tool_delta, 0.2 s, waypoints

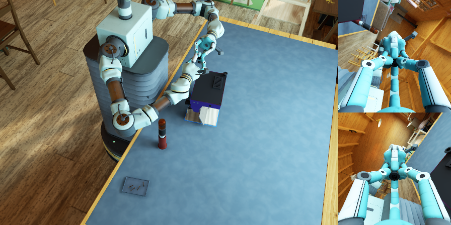R 152 929 1062, 41 0 91, 0 100 0, 19, tips 0 -19 146, 15 9 146, -14 8 146. L 160 929 1076, -42 0 -91, 79 -50 -36, 11, tips 0 13 145, 11 -6 145, -12 -7 145. Base. Camera 2034, 1 79 61, 100 -1 0

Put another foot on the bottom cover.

R500500500500500500485t500504498i495497498m505498497 L500500500500500500496t500500500i500500500m501501500 B500500500
